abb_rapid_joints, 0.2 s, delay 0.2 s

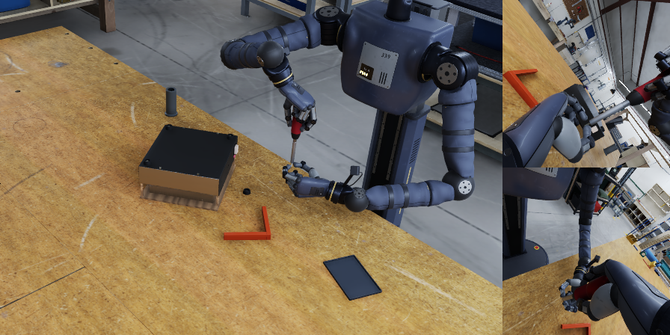R joints 75 28 -60 99 105 -91 -44, 444 -37 270, 3 -6 -100, -43 90 -7, 21, tips 15 28 124, 23 64 124, 7 66 125, -10 43 56, -22 42 51. L joints 10 24 -40 95 137 -29 -15, 445 -44 131, -21 -96 17, -98 22 0, 3, tips 18 -34 106, 18 -60 108, 6 -44 70, -10 -41 64, -22 -40 57. Torso joints 676. Base. Camera 1729 898 1152, -64 -54 -55, -68 73 6
T_ROB_R: MoveAbsJ [75.1,28.0,-60.4,99.4,104.7,-90.7,-44.2], vmax, fine, tool0;
T_ROB_R: g_MoveTo 21.5;
T_ROB_R: Set_thumb [15.2,28.5,124.0];
T_ROB_R: Set_index [23.5,64.4,124.3];
T_ROB_R: Set_middle [6.5,65.6,124.6];
T_ROB_R: Set_ring [-9.8,43.2,55.9];
T_ROB_R: Set_little [-21.6,41.5,51.3];
T_ROB_L: MoveAbsJ [9.9,24.4,-40.3,95.1,137.2,-28.5,-15.2], vmax, fine, tool0;
T_ROB_L: g_MoveTo 3.0;
T_ROB_L: Set_thumb [17.6,-34.0,106.2];
T_ROB_L: Set_index [18.1,-59.8,108.1];
T_ROB_L: Set_middle [6.2,-44.3,69.9];
T_ROB_L: Set_ring [-10.0,-40.6,63.5];
T_ROB_L: Set_little [-21.6,-39.5,57.0];
Set_torso [676.5];
Set_base [0.0,0.0,0.0];

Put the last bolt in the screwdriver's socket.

T_ROB_R: MoveAbsJ [75.9,27.8,-60.0,99.2,105.3,-91.3,-43.7], vmax, fine, tool0;
T_ROB_R: g_MoveTo 6.7;
T_ROB_R: Set_thumb [16.8,46.9,117.9];
T_ROB_R: Set_index [21.7,54.1,120.5];
T_ROB_R: Set_middle [6.3,57.6,121.6];
T_ROB_R: Set_ring [-9.8,43.5,55.5];
T_ROB_R: Set_little [-21.3,41.6,51.6];
T_ROB_L: MoveAbsJ [9.8,24.4,-40.3,95.2,137.2,-28.5,-15.2], vmax, fine, tool0;
T_ROB_L: g_MoveTo 2.6;
T_ROB_L: Set_thumb [17.7,-34.4,106.3];
T_ROB_L: Set_index [18.1,-59.6,108.0];
T_ROB_L: Set_middle [6.2,-44.2,73.4];
T_ROB_L: Set_ring [-10.0,-40.5,65.2];
T_ROB_L: Set_little [-21.6,-39.3,59.4];
